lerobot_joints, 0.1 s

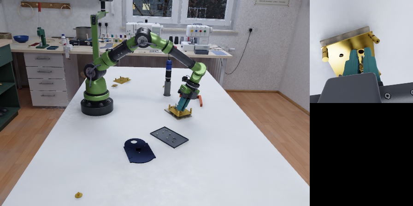R joints 22 49 23 78 -46 92 40, 438 -73 48, -34 -1 -94, -84 -44 30, 11. Camera 222 -1189 571, 7 91 -41, 100 -5 4
{"j1.pos": 22.0, "j2.pos": 49.1, "j3.pos": 22.6, "j4.pos": 77.6, "j5.pos": -46.1, "j6.pos": 91.8, "j7.pos": 40.3, "grip.pos": 12}

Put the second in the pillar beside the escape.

{"j1.pos": 22.0, "j2.pos": 49.1, "j3.pos": 22.6, "j4.pos": 77.7, "j5.pos": -46.1, "j6.pos": 91.8, "j7.pos": 40.3, "grip.pos": 19}
